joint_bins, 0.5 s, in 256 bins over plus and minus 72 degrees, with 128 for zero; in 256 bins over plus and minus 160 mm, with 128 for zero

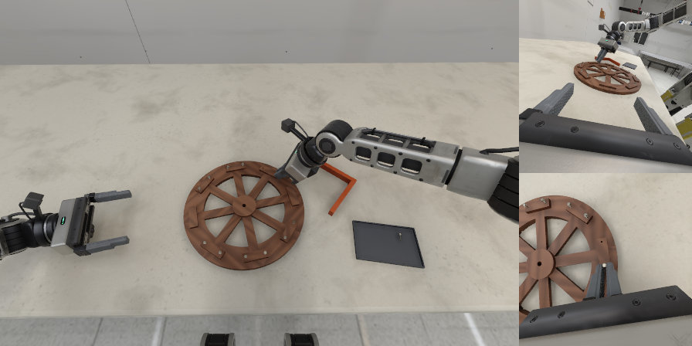R joints 57 31 -85 82 71 -45 -13, 503 -57 31, 23 45 -86, 88 -47 -1, 6. L joints 14 63 -55 66 -8 76 -134, 355 309 65, 27 -96 -11, -96 -27 0, 109. Torso joints 443. Base. Head 0 53. Camera 114 0 547, 60 0 -80, 0 -100 0

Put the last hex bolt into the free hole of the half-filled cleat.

128 128 128 128 128 128 128 49 128 128 128 128 128 128 128 252 128 128 128 128 128 128
